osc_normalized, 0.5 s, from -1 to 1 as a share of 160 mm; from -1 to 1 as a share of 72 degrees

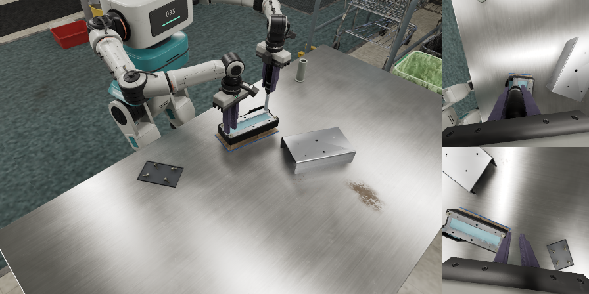R 520 -130 914, 0 0 -100, -14 -99 0, 22. L 518 138 945, 0 0 -100, 98 -17 0, 31. Base. Camera 1042 -913 1745, -41 58 -70, 81 59 1

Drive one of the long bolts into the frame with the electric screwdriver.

[0.000, 0.000, 0.000, 0.000, 0.000, 0.000, 0.65, 0.000, 0.000, 0.000, 0.003, 0.001, 0.001, 0.79, 0.000, 0.000, 0.000]
